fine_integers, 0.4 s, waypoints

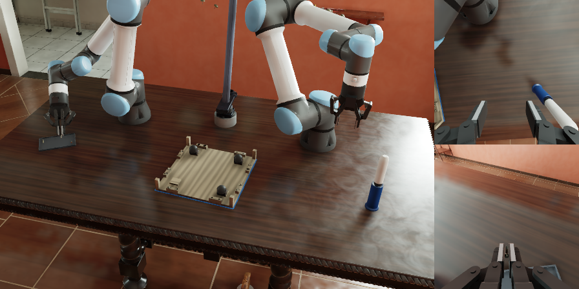R 374 -600 91, 70 33 -64, 44 -90 1, 6. L 329 503 276, 0 0 -100, 9 100 0, 56. Camera 1724 401 1075, -80 -20 -56, -25 97 1
37407,-59981,9075,-26172,-6128,-12356,612,32935,50342,27633,-1383,-31344,22,5572

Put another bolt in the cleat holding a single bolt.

37108,-50096,11086,-26433,-8056,-9885,33,32916,50284,27704,-1370,-31380,86,5572
